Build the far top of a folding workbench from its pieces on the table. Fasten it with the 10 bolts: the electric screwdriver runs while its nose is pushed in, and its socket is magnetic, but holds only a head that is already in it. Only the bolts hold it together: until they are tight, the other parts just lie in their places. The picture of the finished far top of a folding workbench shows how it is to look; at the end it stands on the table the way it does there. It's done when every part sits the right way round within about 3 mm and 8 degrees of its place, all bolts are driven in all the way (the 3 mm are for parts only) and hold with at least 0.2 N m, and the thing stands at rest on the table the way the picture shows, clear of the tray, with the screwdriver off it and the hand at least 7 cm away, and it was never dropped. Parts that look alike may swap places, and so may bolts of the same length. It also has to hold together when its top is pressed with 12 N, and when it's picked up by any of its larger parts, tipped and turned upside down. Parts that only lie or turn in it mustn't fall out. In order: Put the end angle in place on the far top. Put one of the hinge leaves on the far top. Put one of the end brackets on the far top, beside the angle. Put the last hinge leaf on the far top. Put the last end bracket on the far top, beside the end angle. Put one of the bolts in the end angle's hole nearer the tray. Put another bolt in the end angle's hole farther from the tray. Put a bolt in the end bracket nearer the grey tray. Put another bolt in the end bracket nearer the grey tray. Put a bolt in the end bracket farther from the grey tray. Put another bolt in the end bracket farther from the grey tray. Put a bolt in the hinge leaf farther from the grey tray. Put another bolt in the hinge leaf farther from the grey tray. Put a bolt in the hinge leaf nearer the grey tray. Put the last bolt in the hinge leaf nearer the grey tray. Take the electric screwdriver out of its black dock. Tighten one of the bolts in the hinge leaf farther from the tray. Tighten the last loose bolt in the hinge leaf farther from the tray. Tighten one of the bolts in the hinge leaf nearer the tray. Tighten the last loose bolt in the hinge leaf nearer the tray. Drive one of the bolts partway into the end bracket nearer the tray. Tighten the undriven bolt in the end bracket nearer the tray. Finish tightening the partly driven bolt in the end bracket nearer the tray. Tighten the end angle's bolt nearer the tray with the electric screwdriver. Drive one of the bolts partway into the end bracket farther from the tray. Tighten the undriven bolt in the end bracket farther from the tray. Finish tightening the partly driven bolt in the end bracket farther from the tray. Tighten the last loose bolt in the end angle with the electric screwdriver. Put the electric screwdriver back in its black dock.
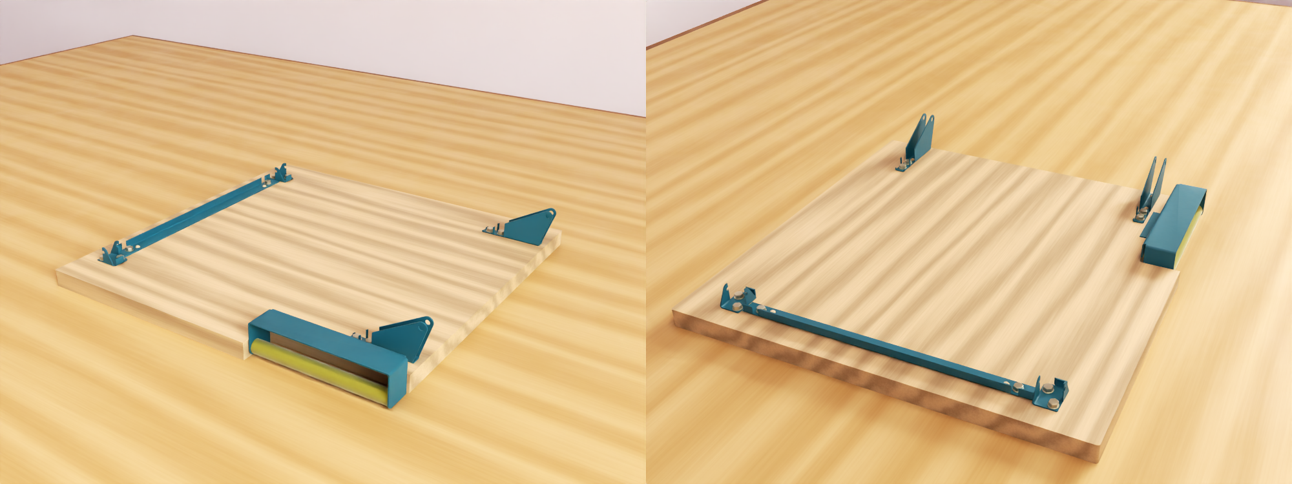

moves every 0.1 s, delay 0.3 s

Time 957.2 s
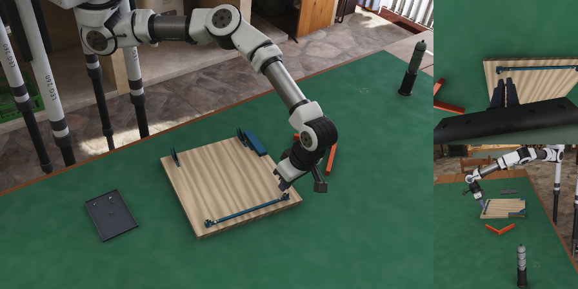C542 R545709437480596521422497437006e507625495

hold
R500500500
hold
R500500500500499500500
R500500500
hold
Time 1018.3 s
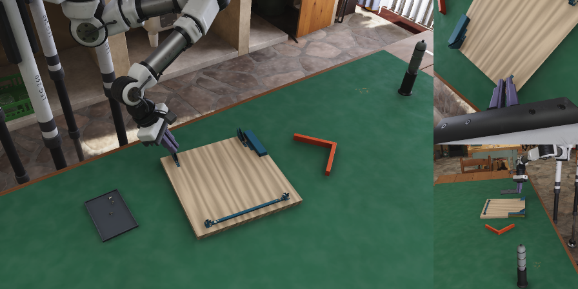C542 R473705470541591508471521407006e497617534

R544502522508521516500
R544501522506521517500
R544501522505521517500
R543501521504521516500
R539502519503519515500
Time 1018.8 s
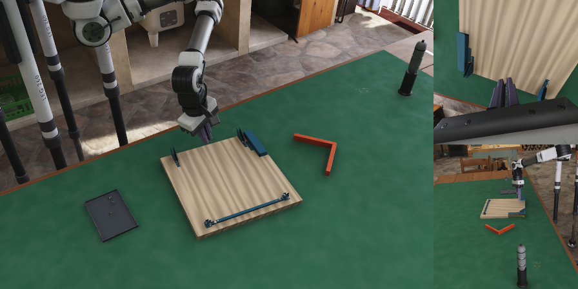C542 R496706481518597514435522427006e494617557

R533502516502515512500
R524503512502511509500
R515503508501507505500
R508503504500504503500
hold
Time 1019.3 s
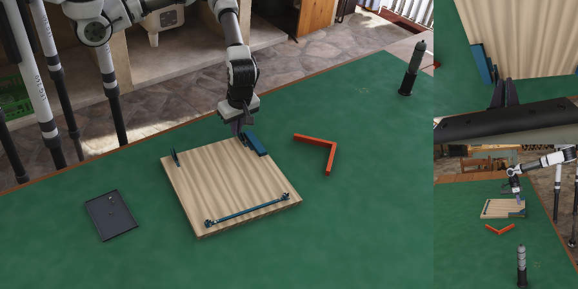C542 R516706491495598518412504454006e493623563

hold
R500500500501500499500
hold
hold
hold
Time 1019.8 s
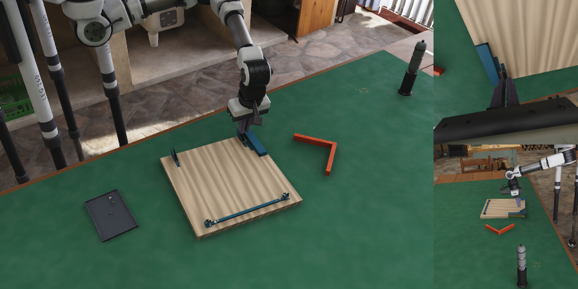C542 R520707493491598519408499460006e494625563

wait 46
R500501500
R501504500
R501508499
R501511499
R501511500
R501510500
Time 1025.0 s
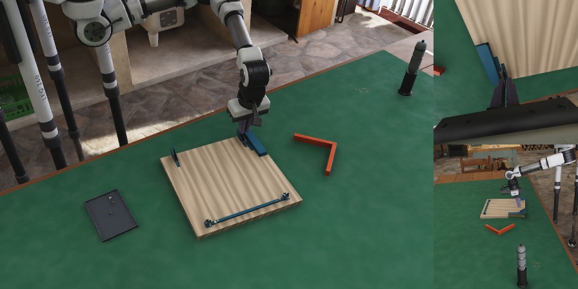C542 R521708493492598519408500460006e494625562

R501507500
hold
R500501500
hold
hold
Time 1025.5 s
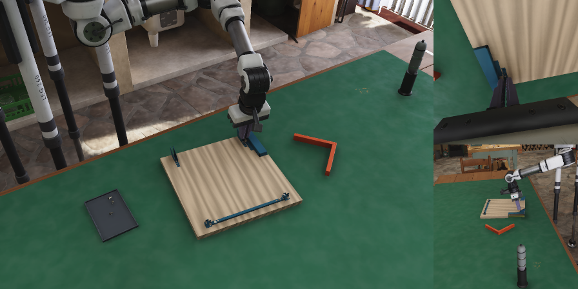C542 R521713493492598520408500460006e495628562

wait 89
R501502498
R502505495
R503507494
R502508495
R501507497
R500506499
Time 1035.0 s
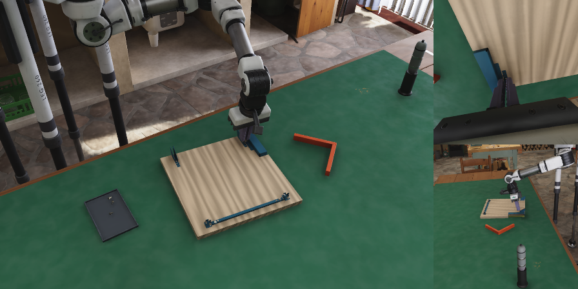C542 R521715492492598520408500460006e495629561

R500504500
hold
hold
hold
hold
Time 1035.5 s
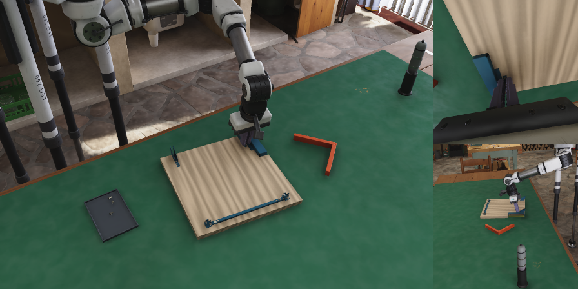C542 R522717491492598519408500460006e496631559

hold
hold
hold
hold
hold
hold
hold
hold
R501501501
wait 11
R499500500
hold
hold
hold
hold
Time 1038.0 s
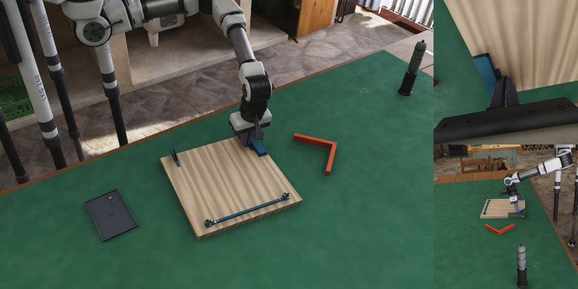C542 R522718491492598519408500460006e496631559

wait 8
R500501500
hold
R500502500
hold
hold
hold
hold
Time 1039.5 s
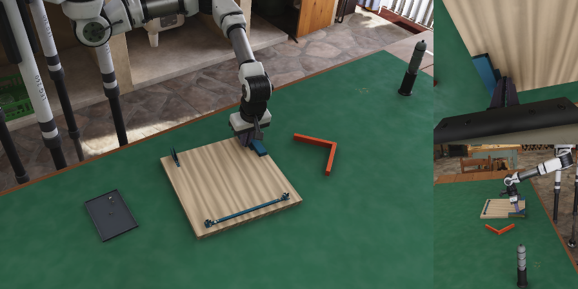C542 R522718491492598519408500460006e496631559

hold
hold
hold
hold
hold
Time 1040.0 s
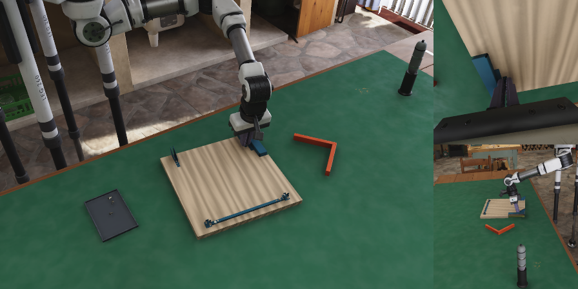C542 R522718491492598519408500460006e496631559

hold
R500500500500500500505
hold
hold
hold
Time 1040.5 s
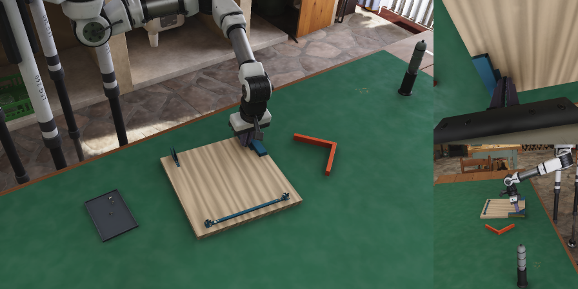C542 R522718491492598519408500460006e496631559

hold
hold
hold
hold
hold
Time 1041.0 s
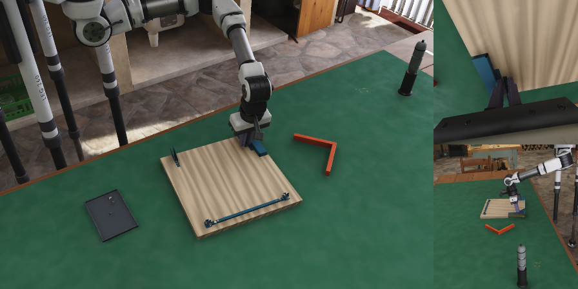C542 R522718491492598519408500460011e496631559

hold
R500498500
R500493500
R499488501
R498485503
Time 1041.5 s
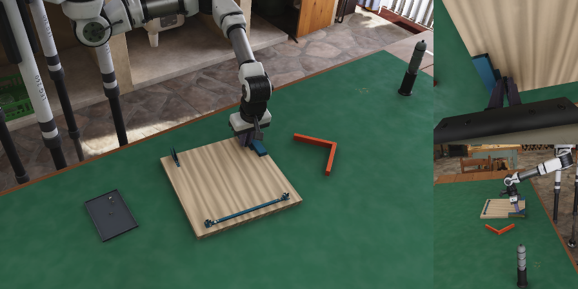C542 R522718491492598519408500460011e496631559

R498485505
hold
R500497502
hold
R500500500
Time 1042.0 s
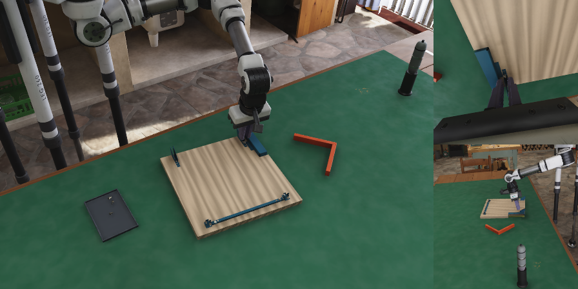C542 R521712492492598519408501460011e495628561

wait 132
R500498500
R500495500
R500494500
R500493500
R500494499
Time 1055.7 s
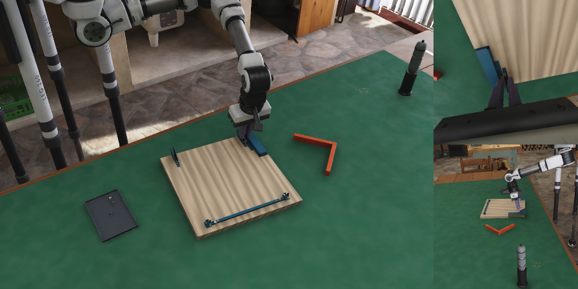C542 R521712492492598519408500460011e495627561

R500494499
hold
R500498500
hold
hold
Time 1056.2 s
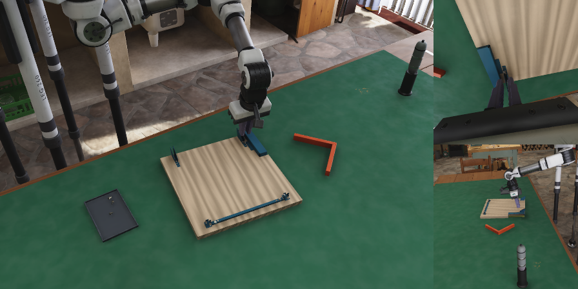C542 R521709492492598519408500460011e494626561

hold
B501499494
B502496481
B503492464
B504489449
B505486438
B506485431
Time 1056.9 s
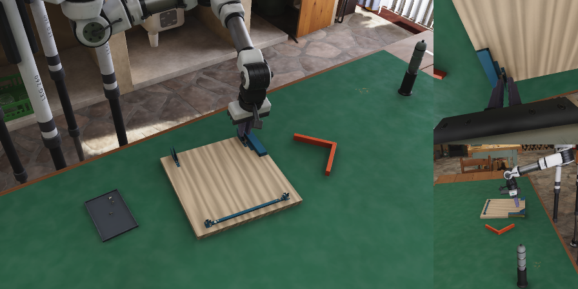C542 R520708489492598519408500462011e494625558

B506484428
B505485428
B505486434
B504488444
R500500501 B504490457
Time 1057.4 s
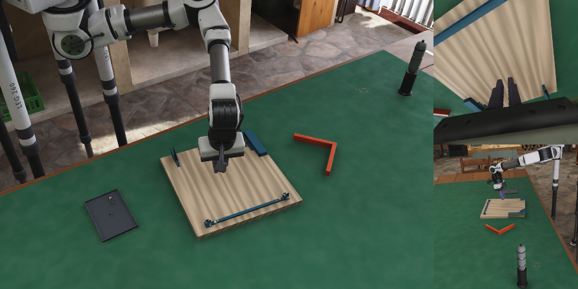C542 R500708448497598521402500483011e489625521

B502494472
hold
hold
hold
hold
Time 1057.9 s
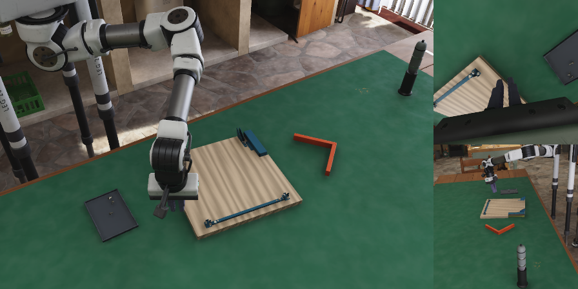C542 R475708418501598521400501501011e479625492

hold
hold
hold
hold
hold
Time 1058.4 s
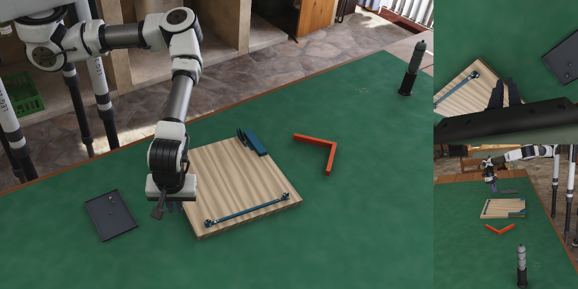C542 R475708418501598521400500501011e479625492

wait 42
R499499500500501500506
R497498500500503500500
R495496501501507500500
R493495501503513500500
R492496501504520501500
R490497502505526502500
R490498503507530502500
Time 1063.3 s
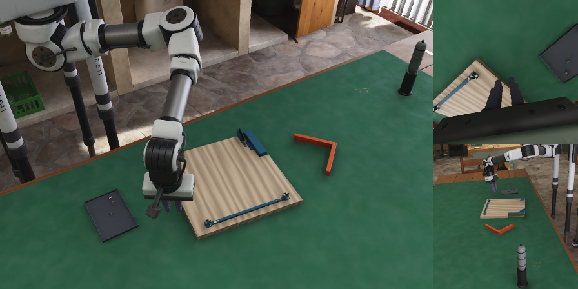C542 R474707418502598522400500508017e479625492

R490498502508532503500
R490499501509533503500
R490499501509532504500
R490499502510532505500
R490500502511531505500
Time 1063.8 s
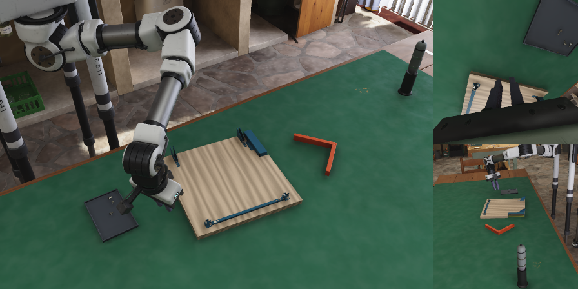C542 R469706419511595530416493554017e478623487

R489500502512531505500
R489500502512531506500
R489499502513530507500
R490499501513530507500
R490499501514530508500
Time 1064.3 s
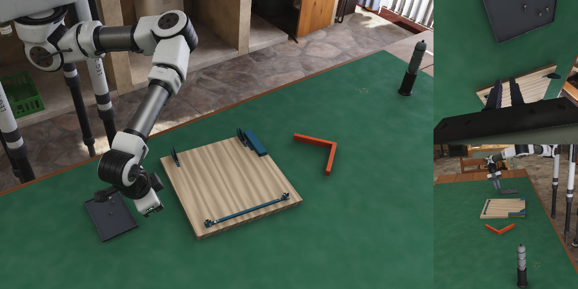C542 R464705420522590538458474587017e476622479

R490499502515529508500
R489498502516528509500
R489498502516528509500e492497482
R490499501517528509500e489489479
R490499501517527510500
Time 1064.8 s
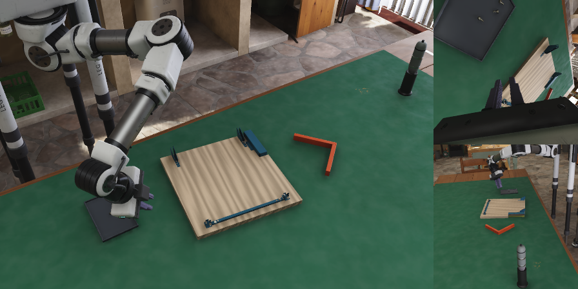C542 R459705421532583545510450586017e474621472

R490499501518526511500
R489500502519526511500
R489499502520525511500e489497481
R489498502520525512500e485490478
R490498501520524512500
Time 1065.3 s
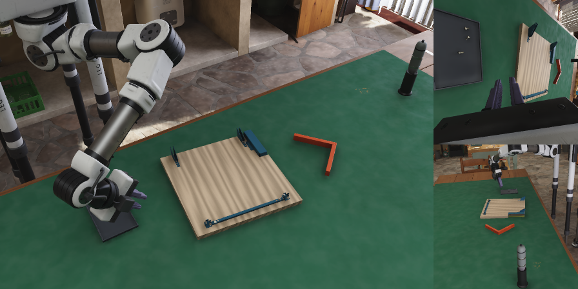C542 R454704421542575551555434551017e469619462

R489498501520523512500
R489500502521522513500
R489498501522522513500e485496481
R489498501523521514500e482493479
R489497501523520514500
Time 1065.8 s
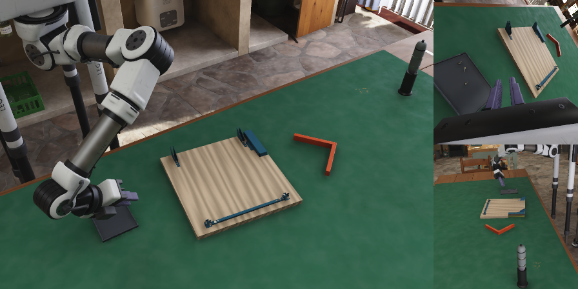C542 R448703422550565557580440498017e463618453

R489499502523519514500
R489500502523519514500
R488502501522517513500e486504483
R487506501519513511500e483502481
R485513501514509508500
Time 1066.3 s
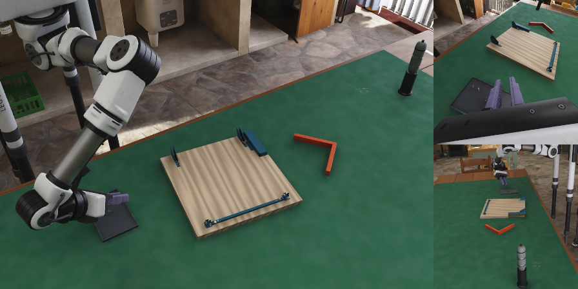C542 R442703423557554562582471450017e457619444

R484521502508506506500
R483526502504503503500
R484526501
R486523500
R491516500
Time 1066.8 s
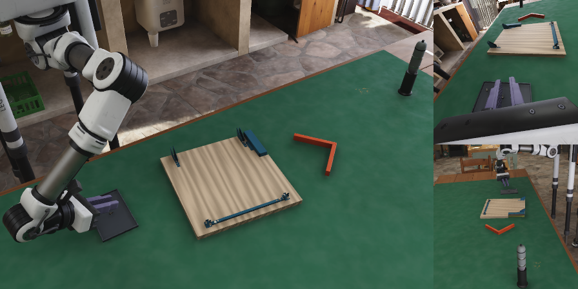C542 R435709423561547564573499431017e451624436

R494509500
R498504500
hold
R500500500
hold
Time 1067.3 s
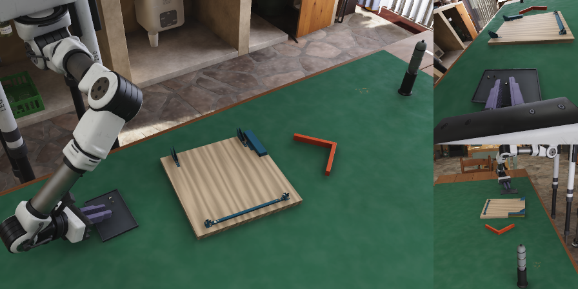C542 R430717424561546564573499431017e447633431

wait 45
R501500501500500500497
R502501502500500500507
R503502503
R503503504
R503504505
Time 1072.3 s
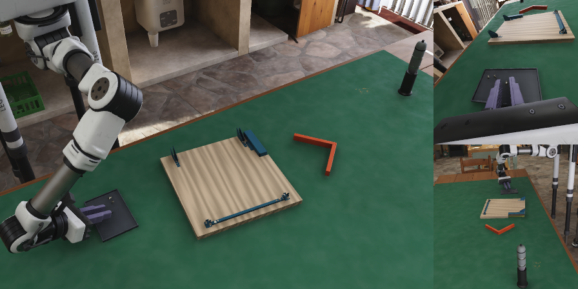C542 R430718424561547564573499431017e447633431

R502505504500499500500
R501505502
hold
R500502500
hold
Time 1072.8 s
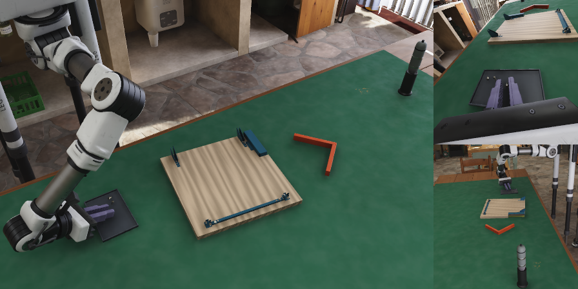C542 R431720426561546565573499432014e449634432

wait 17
R501500500
hold
hold
hold
hold
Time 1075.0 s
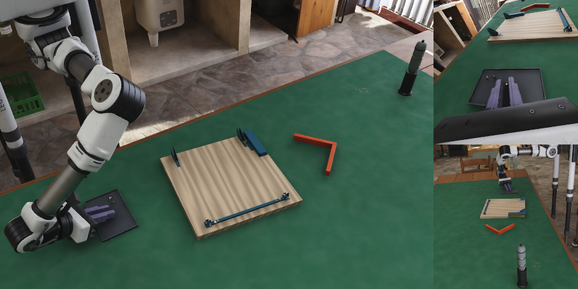C542 R431720426561547565573499432014e449634432

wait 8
R500500500500500500497
hold
hold
hold
R500500500500500500497
hold
R500500500500500500497
hold
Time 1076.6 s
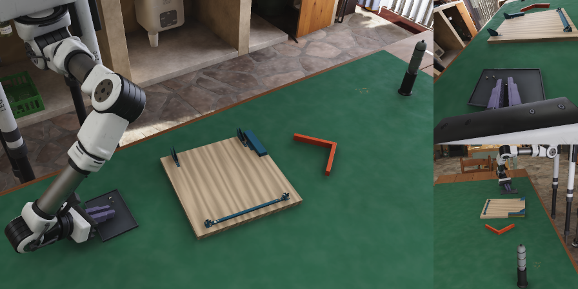C542 R432720426561547565573499432006e449634432

hold
R500500500500500500508
hold
hold
hold
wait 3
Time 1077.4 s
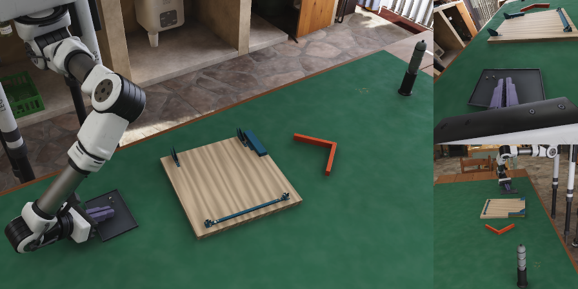C542 R431720426561547565573499432005e449634432

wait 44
R500498500
R501494500
R503487501
R505480503
R508474506498499499500
R510471507496497497500
R510474507491494494500e507470515
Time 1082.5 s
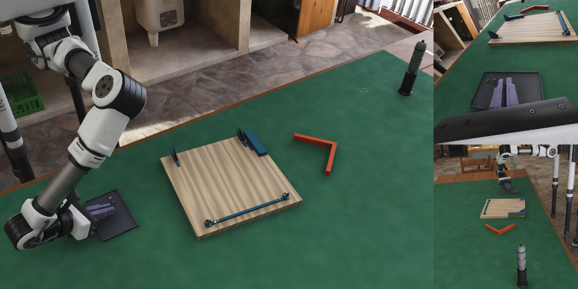C542 R432717426561547564573499432005e449632433

R509480506486491491500
R507490505481488488500
R505497503477485487500
R504501501475483486500
R503501500474482486500
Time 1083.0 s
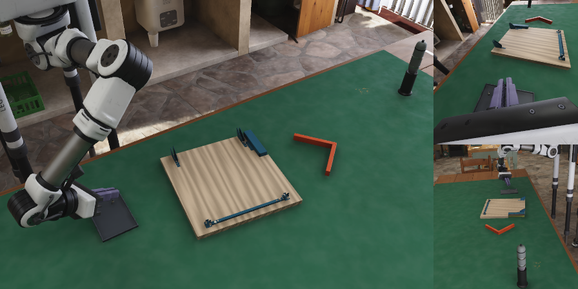C542 R437705429559551562578482440005e453619440

R503502501475481486500
R503502502475480487500e510493516
R503502502475479488500e515500520
R503502501475479488500
R503502502476478489500e514502520
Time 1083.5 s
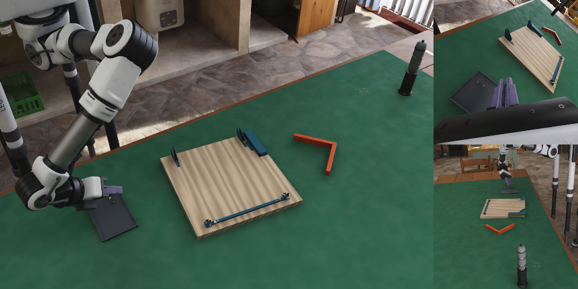C542 R439705430555563555581444483005e456611446

R503501501477477489500e516505522
R503502502477476490500
R503502501477476490500e510499520
R503501501477475491500e515507524
R503502501478475492500
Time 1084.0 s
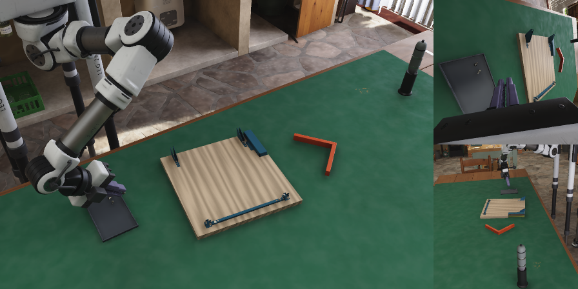C542 R440706431550574545564434539005e463612456

R504502501479474493500
R503501501479474493500e508498522
R502501501479473494500
R502501502479472495500e514515528
R503501501480472496500
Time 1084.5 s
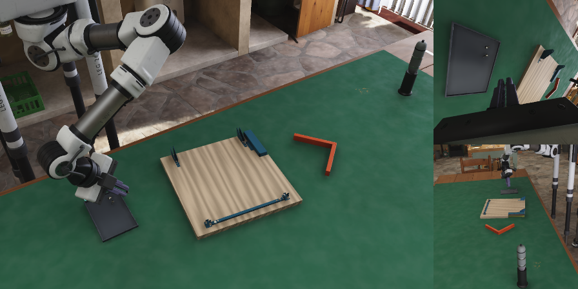C542 R442707431543583535527451583005e469613467

R503501501480472497500e511512528
R503501501481471497500
R502501501482471498500
R503501500482470499500
R503501500482470500500
